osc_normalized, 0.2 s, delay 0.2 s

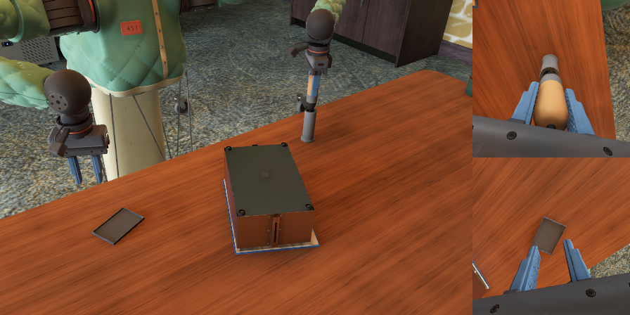R 659 -377 210, -1 1 -100, -47 -88 0, 34. L 568 375 186, -1 -1 -100, -87 50 0, 35. Camera 1476 -539 791, -68 46 -57, 56 83 0

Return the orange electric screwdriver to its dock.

[0.000, 0.000, 0.000, 0.000, 0.000, 0.000, 0.38, -0.001, -0.001, -0.024, 0.000, 0.000, 0.000, 0.54]
